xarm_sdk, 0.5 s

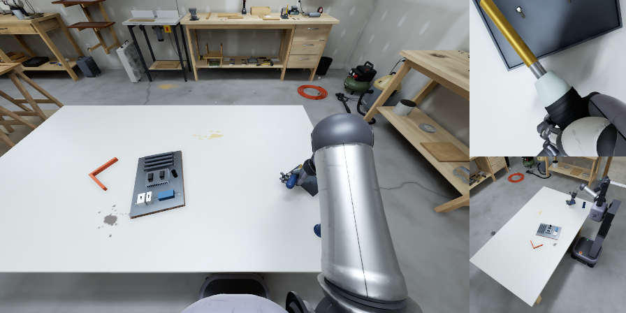R 519 -209 831, 45 79 -43, -43 -23 -87, 0, tips 14 55 98, 18 60 104, 4 32 102, -11 48 102. Base. Head 0 50. Camera 129 -2 1406, 65 0 -76, 0 -100 0
arm.set_servo_cartesian([519.0, -209.4, 831.1, -116.0, 13.5, -36.0])
arm.set_gripper_position(0)
arm.move_thumb(14.1, 55.4, 98.1)
arm.move_index(17.8, 59.7, 104.5)
arm.move_middle(4.2, 31.6, 101.5)
arm.move_ring(-10.6, 47.6, 102.0)
base.move(0.0, 0.0, 0.0)
head.move(-0.1, 49.6)

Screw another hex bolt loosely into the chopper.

arm.set_servo_cartesian([518.7, -211.0, 806.2, -116.4, 11.0, -33.0])
arm.move_thumb(15.3, 65.6, 91.8)
arm.move_index(17.4, 52.5, 102.9)
arm.move_middle(4.3, 28.8, 99.9)
arm.move_ring(-10.7, 48.1, 102.1)
base.move(0.0, -0.1, 0.0)
